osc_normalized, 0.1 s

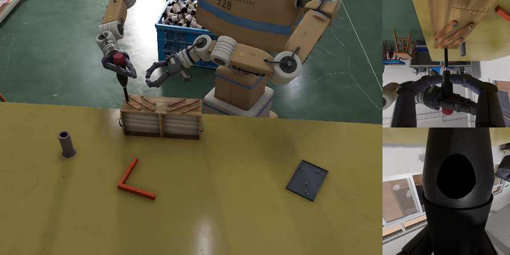R 594 -140 1053, 56 83 7, -83 55 12, 0, tips 0 24 142, 0 31 157. L 496 -135 981, 55 -67 -50, 77 64 0, 11, tips 0 14 130, 0 -14 130. Base. Camera 1282 576 1781, -60 -39 -70, -56 83 1

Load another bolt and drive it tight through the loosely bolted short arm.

[0.000, 0.000, 0.000, 0.000, 0.000, 0.000, 1.00, 0.000, 0.000, 0.000, 0.000, 0.000, 0.000, 0.000, 0.000, 0.000, 0.000, 0.000, 0.000, 0.82, 0.000, 0.000, 0.000, 0.000, 0.000, 0.000, 0.000, 0.000, 0.000]
